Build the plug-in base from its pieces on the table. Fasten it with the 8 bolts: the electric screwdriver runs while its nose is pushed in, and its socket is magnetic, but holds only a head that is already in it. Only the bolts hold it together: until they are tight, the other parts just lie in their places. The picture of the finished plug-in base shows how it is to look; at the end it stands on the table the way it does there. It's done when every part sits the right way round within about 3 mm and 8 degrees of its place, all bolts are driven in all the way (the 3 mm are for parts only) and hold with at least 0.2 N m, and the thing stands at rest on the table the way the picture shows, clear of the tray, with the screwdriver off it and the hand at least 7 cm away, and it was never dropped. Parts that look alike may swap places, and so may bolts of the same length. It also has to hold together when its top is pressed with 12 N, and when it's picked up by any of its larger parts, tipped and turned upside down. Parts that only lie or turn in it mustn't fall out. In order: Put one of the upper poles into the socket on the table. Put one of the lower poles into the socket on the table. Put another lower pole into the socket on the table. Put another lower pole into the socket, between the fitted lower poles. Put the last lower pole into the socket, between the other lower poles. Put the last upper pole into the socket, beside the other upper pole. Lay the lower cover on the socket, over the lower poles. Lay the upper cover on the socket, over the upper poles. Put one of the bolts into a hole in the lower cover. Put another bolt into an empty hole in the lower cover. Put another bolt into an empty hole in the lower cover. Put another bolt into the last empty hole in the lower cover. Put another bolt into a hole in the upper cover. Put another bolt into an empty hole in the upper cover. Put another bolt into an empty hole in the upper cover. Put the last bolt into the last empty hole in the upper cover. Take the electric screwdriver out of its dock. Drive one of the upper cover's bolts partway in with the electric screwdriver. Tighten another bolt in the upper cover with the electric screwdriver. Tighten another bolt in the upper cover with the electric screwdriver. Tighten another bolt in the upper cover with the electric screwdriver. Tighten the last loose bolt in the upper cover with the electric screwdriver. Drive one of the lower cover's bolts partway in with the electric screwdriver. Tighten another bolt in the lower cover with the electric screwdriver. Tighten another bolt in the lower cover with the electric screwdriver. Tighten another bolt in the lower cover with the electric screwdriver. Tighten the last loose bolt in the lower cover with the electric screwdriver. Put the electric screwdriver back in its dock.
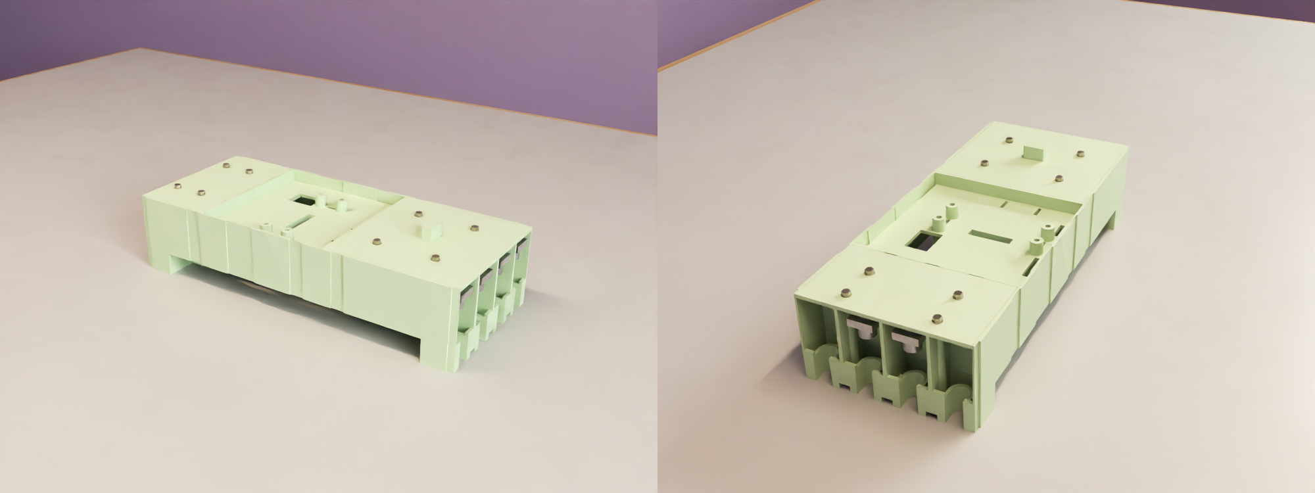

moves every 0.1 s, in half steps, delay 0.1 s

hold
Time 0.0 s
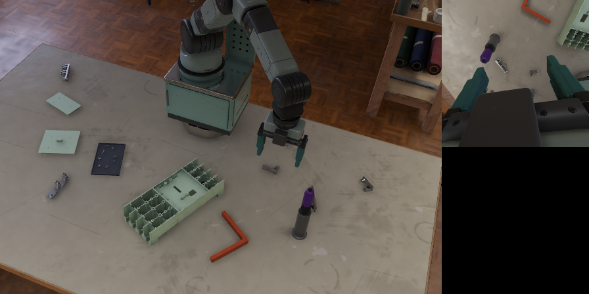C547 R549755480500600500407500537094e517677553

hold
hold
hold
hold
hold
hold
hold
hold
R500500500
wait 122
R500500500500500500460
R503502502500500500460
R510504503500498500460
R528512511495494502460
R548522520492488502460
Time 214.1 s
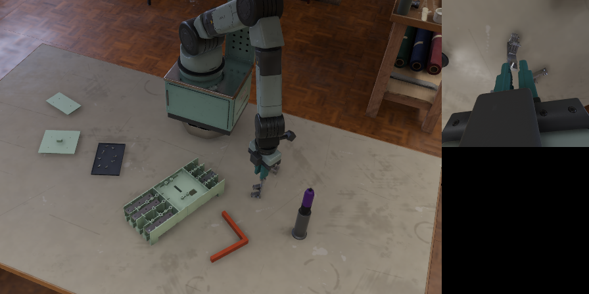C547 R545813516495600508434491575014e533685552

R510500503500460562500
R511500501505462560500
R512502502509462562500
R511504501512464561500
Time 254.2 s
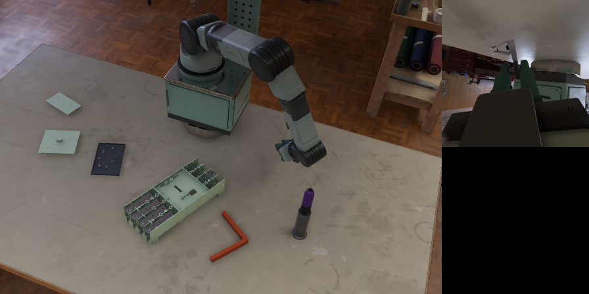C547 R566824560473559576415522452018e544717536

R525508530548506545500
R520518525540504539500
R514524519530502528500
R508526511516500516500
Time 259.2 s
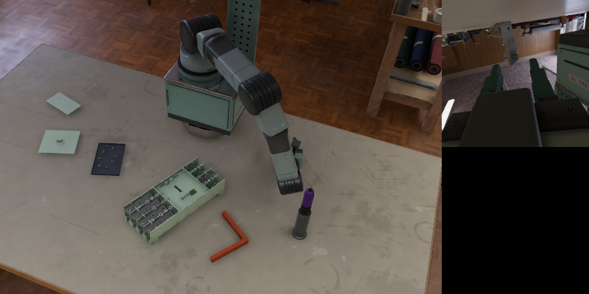C547 R571824566512518598401504512044e535739526

R496502495501568503500
R494506494501568503500
R494512494501566503500e400504479
R494518494503566504500
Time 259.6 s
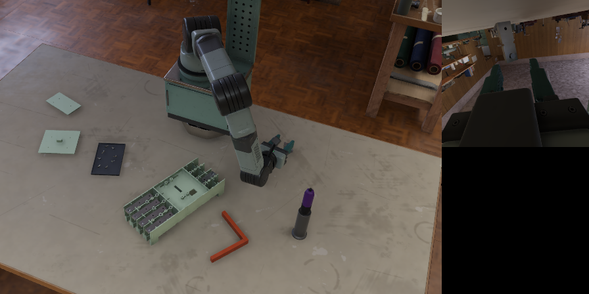C547 R570824565557518580418502557044e514735519

R496526495503564504500
R498532495501554503500
R500530496501540503500
R498520499501524503500
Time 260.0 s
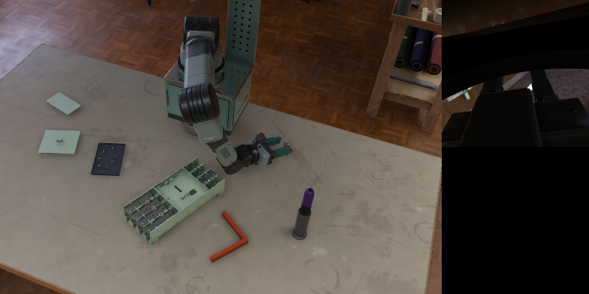C547 R569829564585519549451500587044e493743516

R498508499500510500500
hold
hold
R500500500
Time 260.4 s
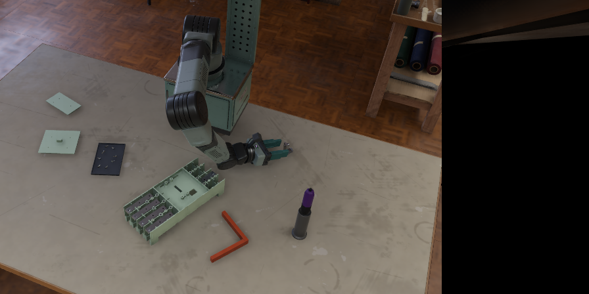C547 R569832564590519538461499592044e486749517

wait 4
R499502502
hold
R502500501
R505500503
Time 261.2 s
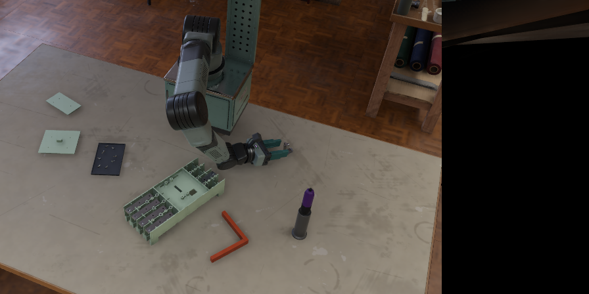C547 R569832564590519539461500592044e486749517

R507500504
R505502503
hold
hold
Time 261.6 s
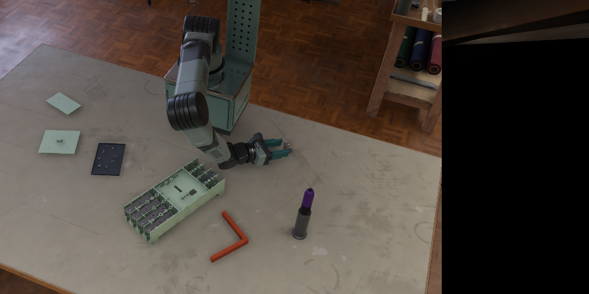C547 R570832565590519539461500592044e487750517

R500500500500500500460
R500500500500500500460
R500500500500500500460
R500500500500500500473
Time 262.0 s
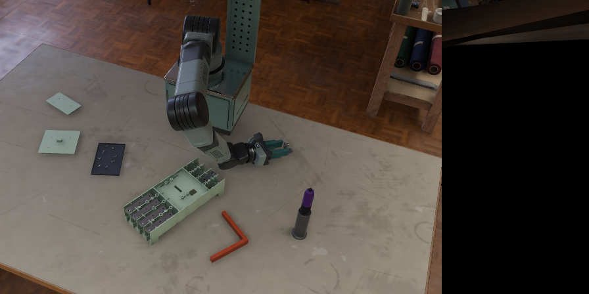C547 R570832565590519539461500592027e487750517

hold
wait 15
R498498499
R497490498499500502500
R494478494496500503500
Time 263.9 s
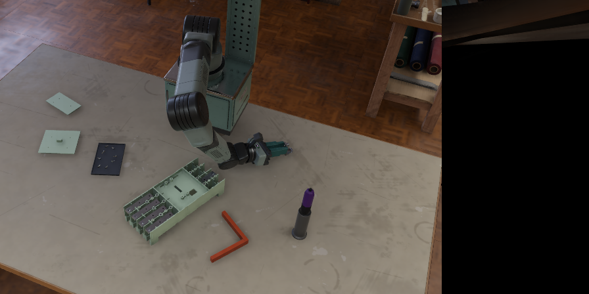C547 R570832565590519539461500592018e487750517

R488466484493500508500
R474456469489498516500
R459454454481498526500e505364516
R444460441473496536500
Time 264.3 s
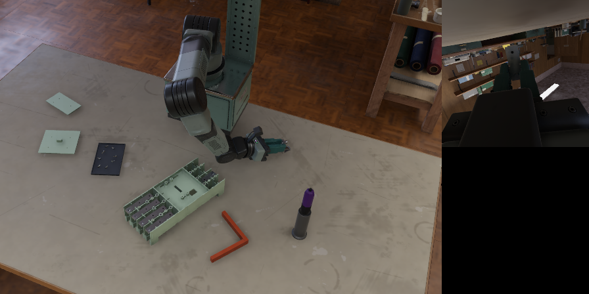C547 R566825560588530537460502592018e486737517

R434464433467496543500
R427466434465494547500
R422470438467494548500
R419476444468494549500
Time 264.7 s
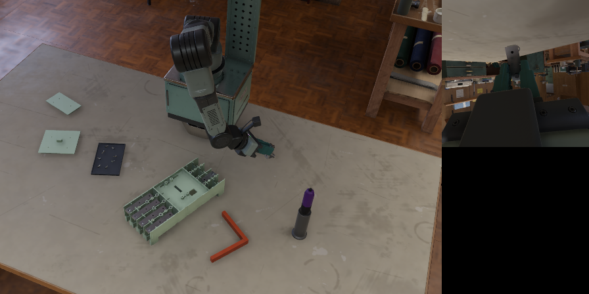C547 R552817547572563529455511589018e489705526

R416478449467492550500
R411480455467490550500
R403480460469490551500
R397480468469490556500
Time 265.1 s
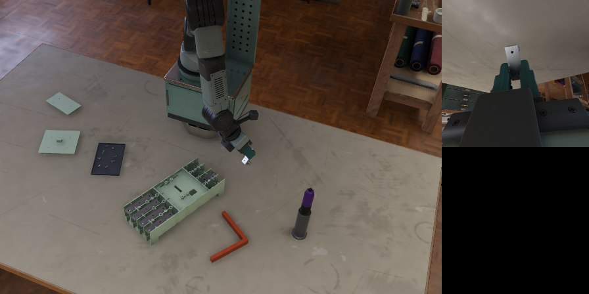C547 R533813536544589514446514583018e497683542

R397484475469490556500
R397488479471488557500
R401496484473490553500
R410504489476490551500
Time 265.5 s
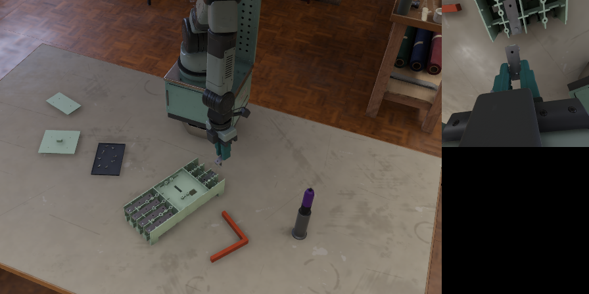C547 R512809531506600495435508576018e508672555

R425514495482492540500
R453522499490494526500
R474524502495498513500
R492516502
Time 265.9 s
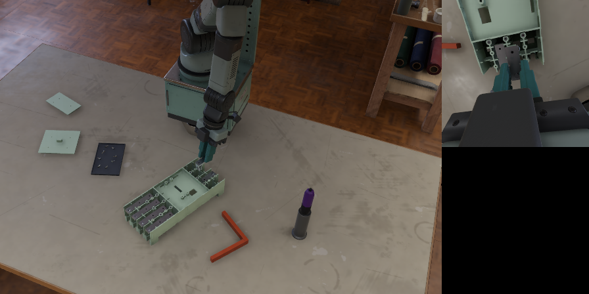C547 R499812529483597483431500572018e515674554

R497506501499500502500
R499502502
hold
hold
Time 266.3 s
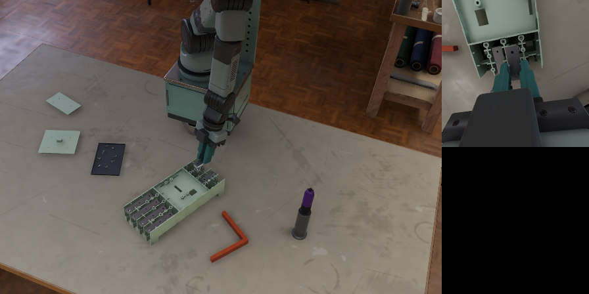C547 R499814530481597482431500572018e514676552

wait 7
R500504500
R501512498
R498522499503500502500
R497528501510500503500
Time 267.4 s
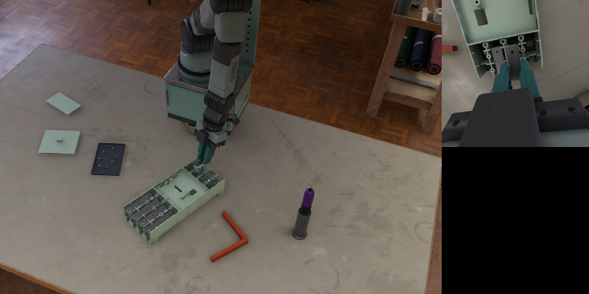C547 R499815530481597482431500572018e513677550

R497532501511500504500
R498532499511500504500
R498524499508500502500
R497514501
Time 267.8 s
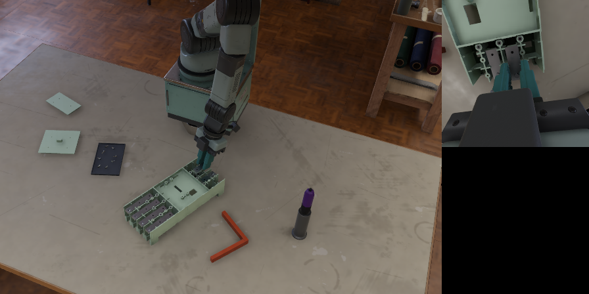C547 R498821530479597490431493572018e519684546

R499506502
hold
R501502503
R501502503
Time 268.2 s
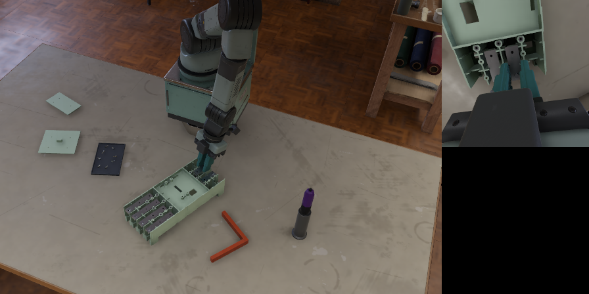C547 R498823530479597491431492572018e520685544

R502502501
hold
R500502500497500496500
R500502500496500495500
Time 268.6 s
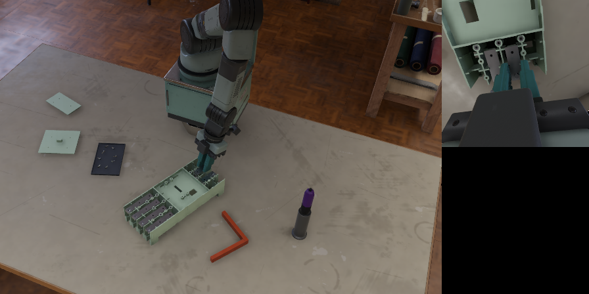C547 R499823530479597491431492572018e521685544

R500502500494502494500
R499502502494500494500
R500500500494500494500
R500500500497500496500
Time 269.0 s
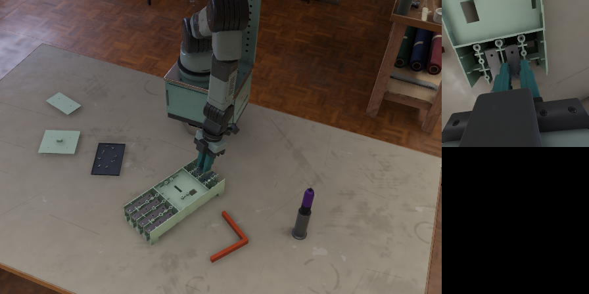C547 R499823530483598487431498572018e510685542

hold
hold
hold
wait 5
R498500499501500498500
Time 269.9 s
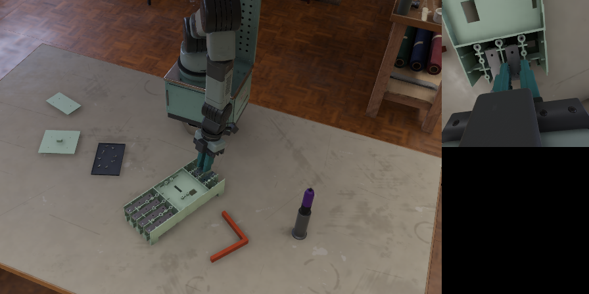C547 R499824530484598485431500572018e507685541

R498502499506500494500
R498502499508500490500
R497502501508500490500
R497502501506500494515
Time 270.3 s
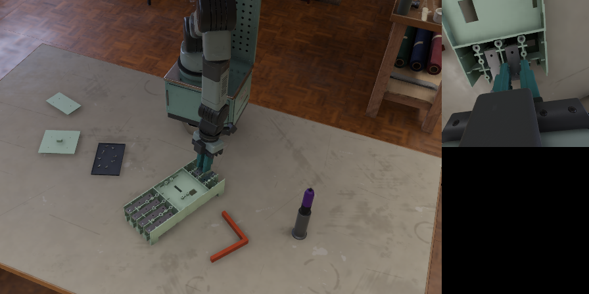C547 R499824530489599489431500572018e504684541

R497502501504500497507
hold
hold
R503500499
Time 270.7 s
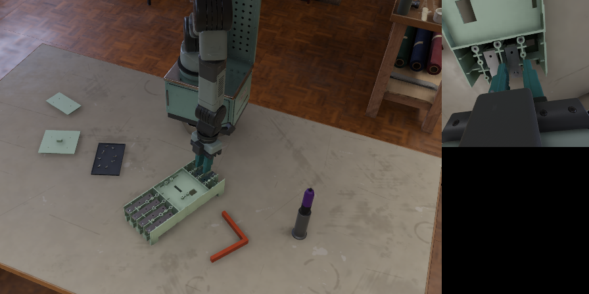C547 R498824530492599492431500572025e502684541

hold
hold
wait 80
R500498500
R500496500
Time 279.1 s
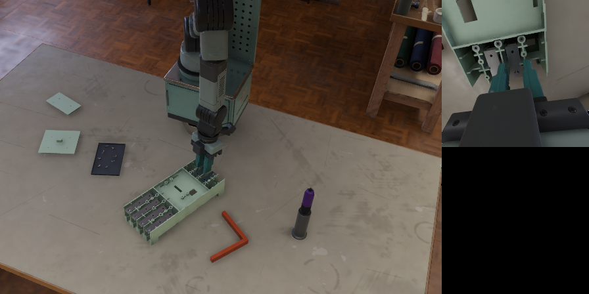C547 R499824530491599492431500572025e503684541

R496486500
R488476500501502498495
R465478501499506497500
R436484501499512497500
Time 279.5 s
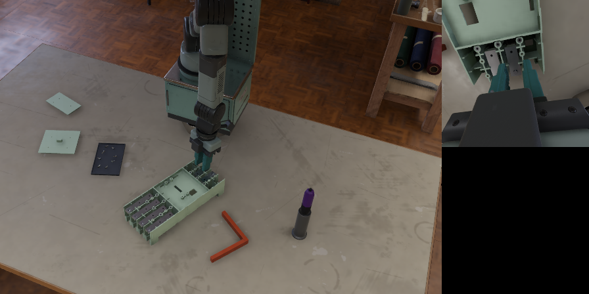C547 R497820530492599492431500573025e503682543

R409496499501516498500
R393504500502518497500
R390508505502520497500
R392506509500520496500
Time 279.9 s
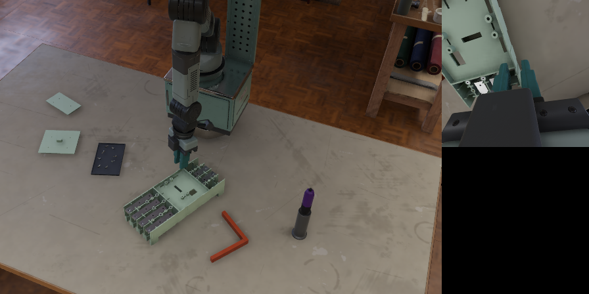C547 R477820530493600493440502580020e487680544

R393506511499520497500
R396506511501518498500
R394508514501518498500
R388510520502518497500
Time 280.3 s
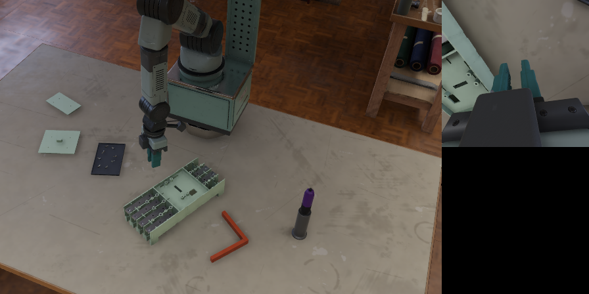C547 R455821532495600494452502588020e468682548

R391512526502518497500
R391512531501518498500
R396512534501516498500
R396508534501516498500
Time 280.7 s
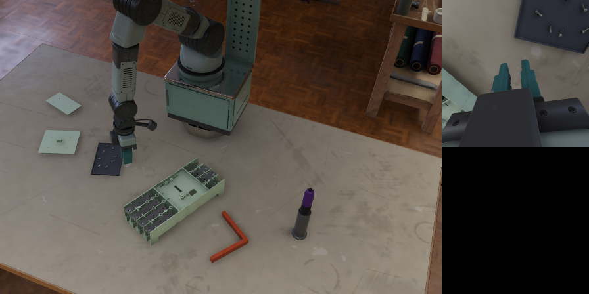C547 R432824538496600496464502593020e453686553

R394506537501518498500
R396508543501518498500
R395508549501518498500
R402504548501516498500
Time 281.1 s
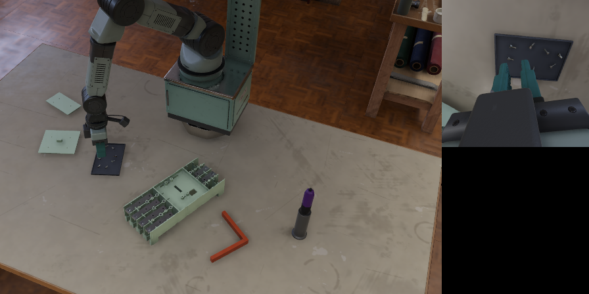C547 R410826546498600497476502597020e440690559

R403504551501516498500
R405508552501516498500
R404510557501516498500
R408508559501516498500
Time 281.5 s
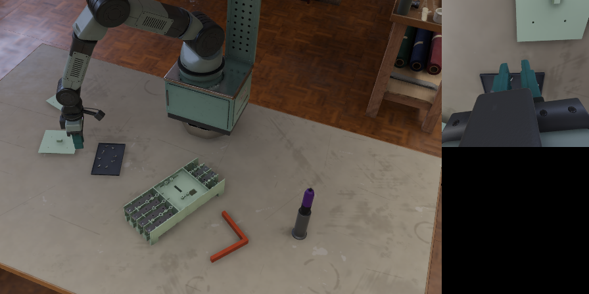C547 R390827557499600498488501599020e430696566

R418508557501516498500
R430510552503514499500
R447518542502510501500
R468526525500506500500
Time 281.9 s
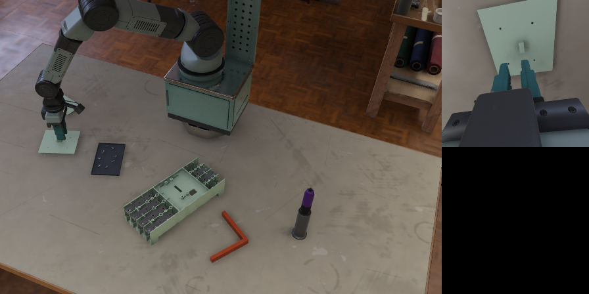C547 R373829569501600500499500600020e421703572

R484522512
R494514503
hold
hold
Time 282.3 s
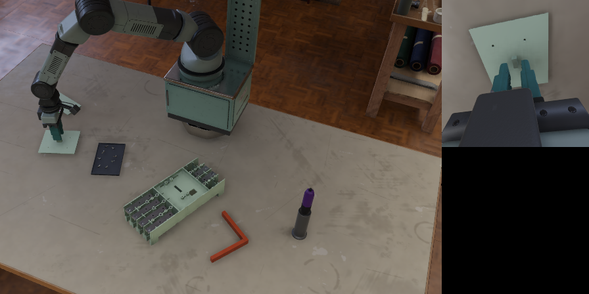C547 R370833571501600500501500600020e418708574

hold
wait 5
R498502499
R498506499502500501500
R498510499
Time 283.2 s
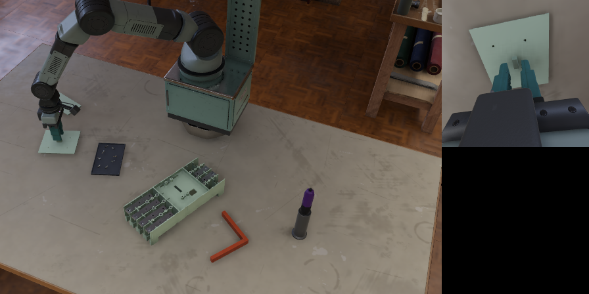C547 R370833571501600500501500600020e418708574

R500514500
R498516499
R498516499
R497516501
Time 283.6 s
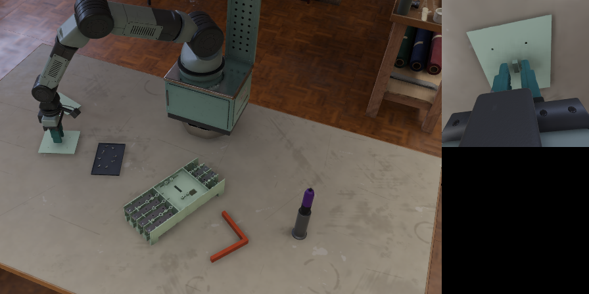C547 R370836571500600500500500600020e417711573

R499514502
R500510500
R500504500
hold
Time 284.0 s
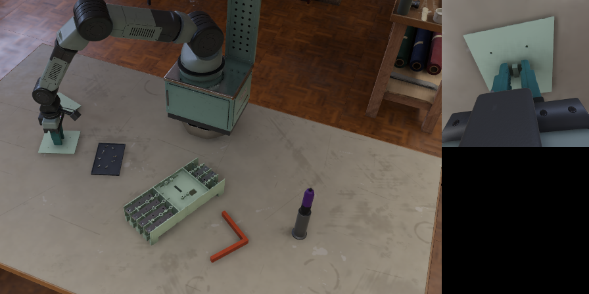C547 R369839571500600500501500600020e416713573

R500500500499500502480
hold
hold
hold
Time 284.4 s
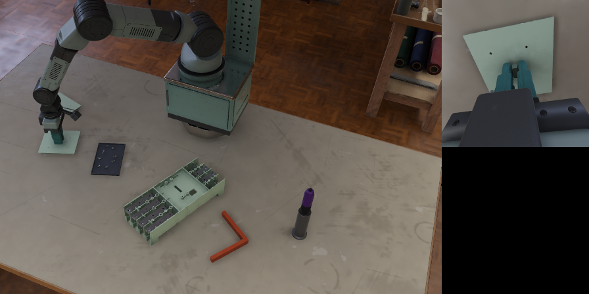C547 R369839571500600500501500600008e416713574

hold
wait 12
R502498501
R503494502
R505482496501498498500
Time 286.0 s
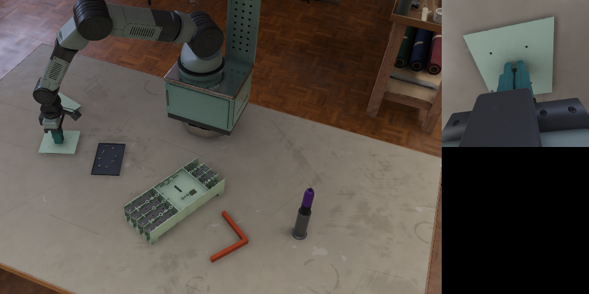C547 R370838571500600500501500600007e416713574

R507470488501494498500
R517462470500480500500
R529458452500466500500
R546460430502452501500
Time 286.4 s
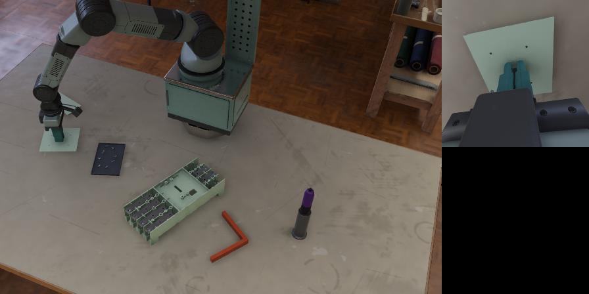C547 R372832567500600500491500600007e419708573

R560466417502444501500
R565474412502442501500
R567476409501442498500
R566478411501442498500
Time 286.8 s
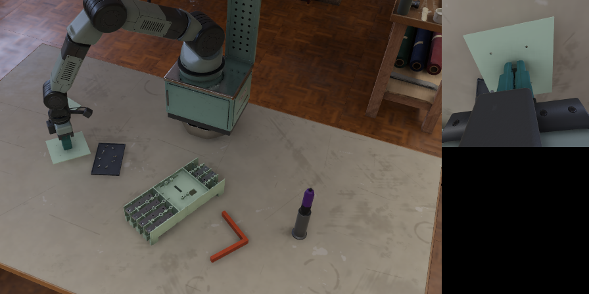C547 R384825550499600501453499588007e427700565

R568480414501442498500
R569482417502442501500
R572484421502442501500e550484459
R577488424501442498500
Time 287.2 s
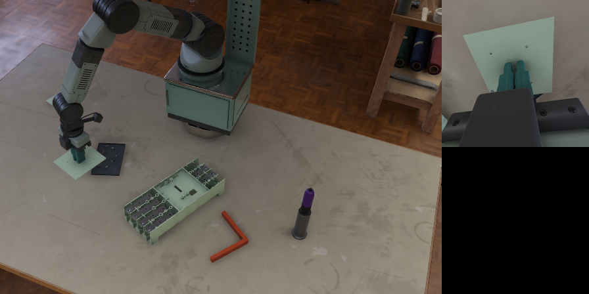C547 R399821532499600502421498561007e437696557

R582490422501440498500
R583492425503442499500
R586492424503440499500
R587490427501440498500
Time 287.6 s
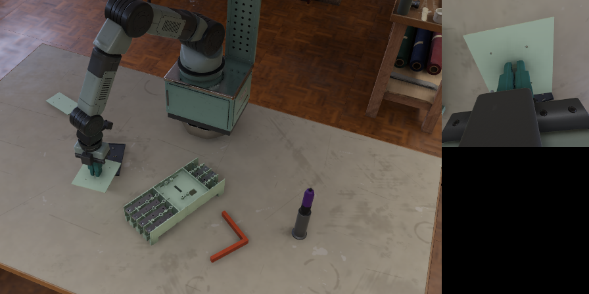C547 R416819516499600503402498522007e447693550

R587488430501440498500
R590488433503442499500
R593488435503440499500
R593492440501440498500
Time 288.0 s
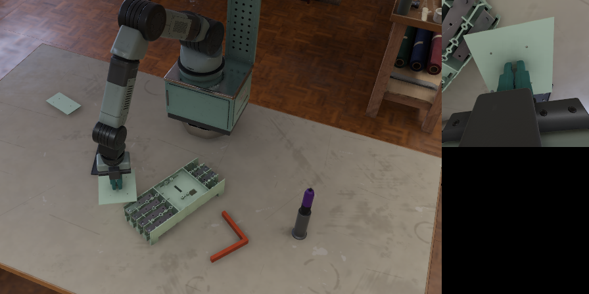C547 R435817501498600504402499478007e456693544

R595498441501440498500
R590506445501444498500
R578510454503452499500
R553514470501466498500
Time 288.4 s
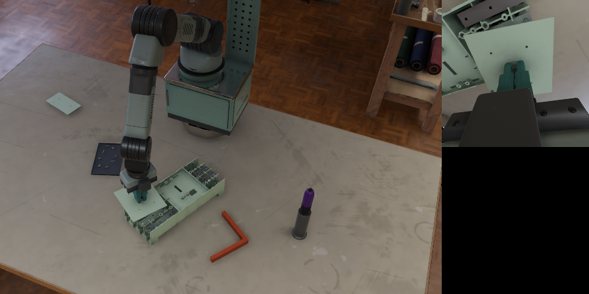C547 R454817490497600504420500440007e465694538

R530518483500480500500
R508514493
R502508497
hold
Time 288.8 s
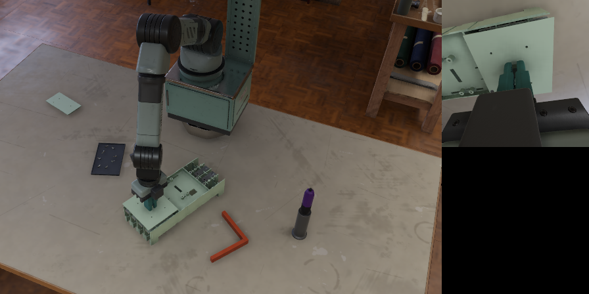C547 R459820486497600504428500430007e468698535

hold
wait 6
R502502501
R503504502
R501508503
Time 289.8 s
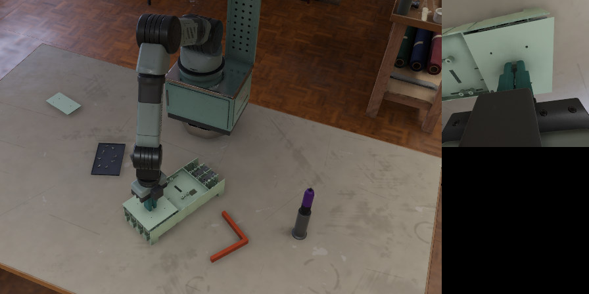C547 R460820486497600504428500431007e468698535

R499512502
R499512502
R502506501
R504502500
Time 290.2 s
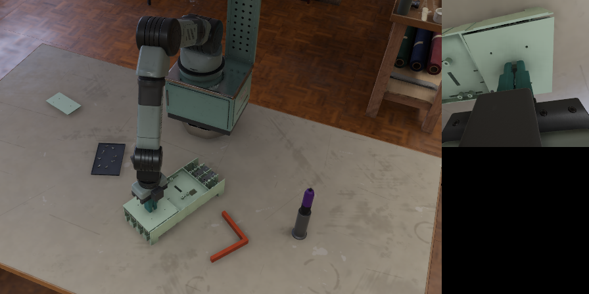C547 R459823486497600504428500431007e468699534

R505502498
R504502497497498498500
R503504499496498495500
R499504502496500495500
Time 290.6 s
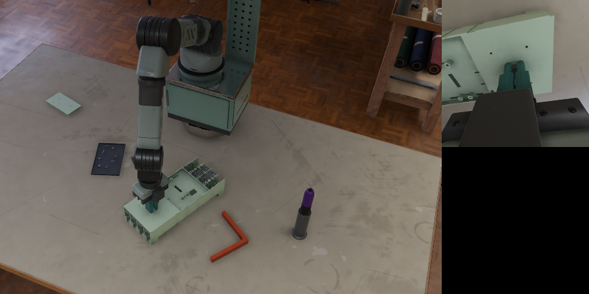C547 R460823486498600502428500430007e468699534

R499504502497500496500
hold
R500502500
R500502500500500500500
